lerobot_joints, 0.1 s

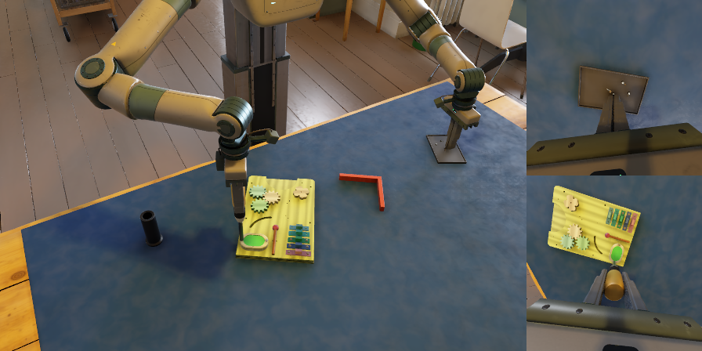R joints 46 59 -55 108 -112 92 -22, 534 -384 942, 0 1 -100, 90 -43 0, 34. L joints 13 44 -25 97 40 -91 103, 499 439 776, 2 8 -100, -98 17 0, 2. Torso joints 845. Base. Camera 1206 -673 1736, -64 34 -69, 47 88 0
{"right_j1.pos": 45.6, "right_j2.pos": 58.5, "right_j3.pos": -55.2, "right_j4.pos": 107.9, "right_j5.pos": -111.6, "right_j6.pos": 91.6, "right_j7.pos": -22.1, "right_grip.pos": 27, "left_j1.pos": 13.2, "left_j2.pos": 43.6, "left_j3.pos": -25.0, "left_j4.pos": 96.9, "left_j5.pos": 39.8, "left_j6.pos": -91.4, "left_j7.pos": 102.6, "left_grip.pos": 1, "t1.pos": 845.1, "forward.pos": 0.0, "left.pos": 0.0, "turn_left.pos": 0.0}

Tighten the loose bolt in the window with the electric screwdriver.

{"right_j1.pos": 45.9, "right_j2.pos": 58.2, "right_j3.pos": -55.2, "right_j4.pos": 106.7, "right_j5.pos": -110.8, "right_j6.pos": 91.8, "right_j7.pos": -22.9, "right_grip.pos": 0, "left_j1.pos": 13.3, "left_j2.pos": 43.5, "left_j3.pos": -25.0, "left_j4.pos": 96.9, "left_j5.pos": 39.8, "left_j6.pos": -91.5, "left_j7.pos": 102.6, "left_grip.pos": 0, "t1.pos": 844.8, "forward.pos": 0.0, "left.pos": 0.0, "turn_left.pos": 0.0}
